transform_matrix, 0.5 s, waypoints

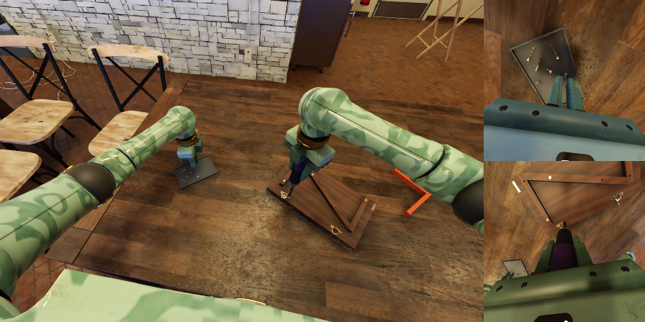R 465 -90 940, 0 0 -100, -71 -71 0, 33. L 550 263 790, 0 0 -100, 99 11 0, 9. Base. Camera 130 12 1395, 60 10 -79, 16 -99 0
right matrix: 0.707 -0.707 -0.003 0.465 -0.707 -0.707 0.000 -0.090 -0.002 0.002 -1.000 0.940; gripper: 0.033
left matrix: -0.108 0.994 -0.003 0.550 0.994 0.108 -0.001 0.263 -0.001 -0.003 -1.000 0.790; gripper: 0.009
base: 0.000 0.000 0.000

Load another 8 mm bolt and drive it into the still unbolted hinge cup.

right matrix: 0.708 -0.707 -0.003 0.465 -0.707 -0.708 0.001 -0.090 -0.003 0.001 -1.000 0.939; gripper: 0.022
left matrix: -0.108 0.994 -0.003 0.550 0.994 0.108 -0.002 0.263 -0.001 -0.003 -1.000 0.791; gripper: 0.010
